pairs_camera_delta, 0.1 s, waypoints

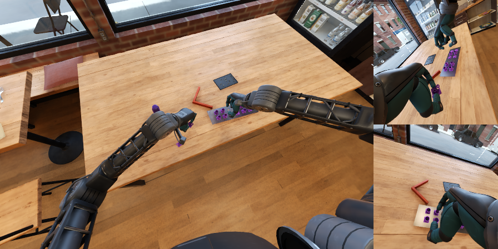R 205 -70 638, -22 53 82, -2 -84 54, 19, tips 17 23 106, 17 71 108, 7 43 74, -10 40 66. L 13 1 618, 14 38 92, -57 79 -24, 9, tips 18 -30 106, 18 -62 107, 7 -45 63, -10 -43 56. Base. Head -15 66. Camera 702, 0 -41 -91

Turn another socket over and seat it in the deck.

R: position x=-8 y=-5 z=-11 rotation rx=-14.5 ry=-13.9 rz=+15.7 grip=+1 thumb thumb_x=+0 thumb_y=+0 thumb_z=+0 index index_x=+0 index_y=+0 index_z=+0 middle middle_x=+0 middle_y=+0 middle_z=+0 ring ring_x=+0 ring_y=+0 ring_z=+0 | L: position x=+40 y=-24 z=-5 rotation rx=+4.8 ry=+18.8 rz=-16.0 grip=-9 thumb thumb_x=+0 thumb_y=-2 thumb_z=-2 index index_x=+1 index_y=+4 index_z=-2 middle middle_x=+0 middle_y=+0 middle_z=+0 ring ring_x=+0 ring_y=+0 ring_z=+0 | base forward=+0 left=+0 turn_left=+0.0 | head pan=+0.1 tilt=+0.0
